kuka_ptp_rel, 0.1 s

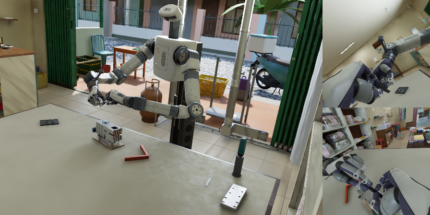R joints 47 7 -43 69 81 -63 8, 566 118 212, -49 59 -65, 77 64 0, 0, tips 18 37 106, 18 57 108, 7 45 63, -10 43 56, -22 41 51. L joints 10 35 -14 102 110 -38 -65, 555 138 241, 42 -67 -61, -40 47 -79, 4, tips 15 -34 124, 16 -61 126, 6 -43 74, -10 -40 66, -21 -39 60. Torso joints 760. Base. Camera 1108 1595 778, -50 -80 -34, -86 51 9

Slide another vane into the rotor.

R: GRIP(0.6)
L: PTP_REL {A1 -0.01, A2 -0.17, A3 -0.11, A4 -0.08, A5 -0.09, A6 0.06, A7 -0.12}
L: GRIP(3.4)
